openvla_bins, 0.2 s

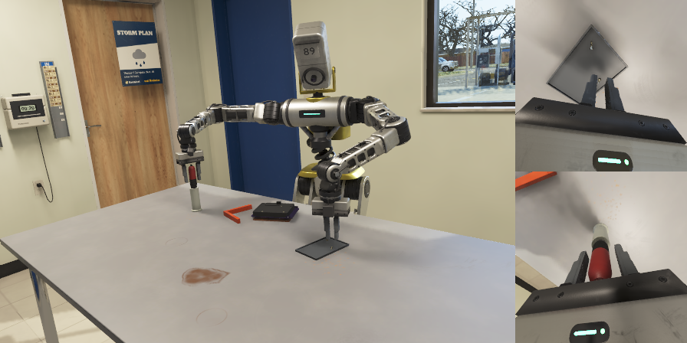R -285 30 1738, 8 97 23, -88 18 -44, 48. L 237 203 1261, 9 97 23, 93 1 -38, 16. Base. Camera 549, -9 -97 -23

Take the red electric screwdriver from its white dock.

128 128 128 128 128 128 112 129 137 129 129 129 128 37 128 128 128
